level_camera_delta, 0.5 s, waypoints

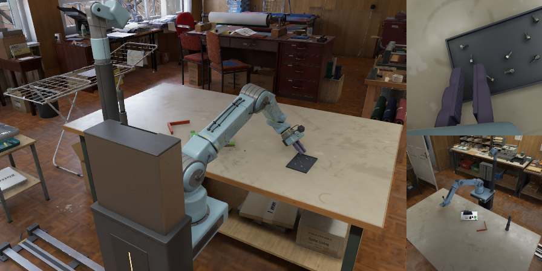R 444 747 1329, 55 65 -52, -69 0 -73, 13. Base. Camera 1543, -1 44 90, 100 2 0

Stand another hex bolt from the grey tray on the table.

R514518486500501499500
